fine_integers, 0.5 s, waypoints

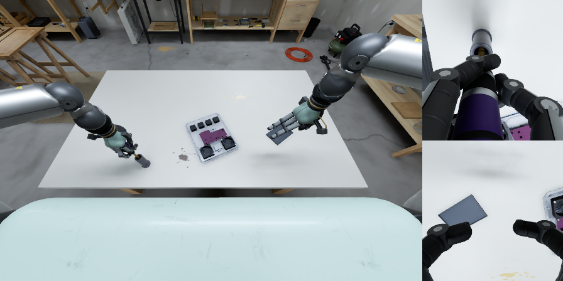R 447 -342 268, -1 0 -100, -17 99 0, 40, tips 0 -30 129, 23 103 129, 0 28 131, -23 96 135. L 412 366 185, 7 -1 -100, 100 0 7, 24, tips 0 8 144, 23 -1 147, 0 -33 146, -23 10 140. Base. Head 0 60. Camera 121 0 755, 50 0 -87, 0 -100 0
44747,-34153,26803,2617,-31226,-53,4033,0,-3007,12949,2303,10254,12888,0,2796,13082,-2303,9566,13510,41191,36606,18474,21847,21785,650,2387,0,837,14425,2303,-112,14658,0,-3320,14625,-2303,1017,13987,0,0,0,-15,10491

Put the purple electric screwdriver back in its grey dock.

44734,-34153,26764,2619,-31227,-43,4029,0,-2942,12978,2303,10278,12867,0,2803,13074,-2303,9965,13149,41042,36633,13200,21826,21789,652,920,0,-948,13487,2303,-52,14705,0,-576,13755,-2303,1083,13947,-2,5,4,-15,10488
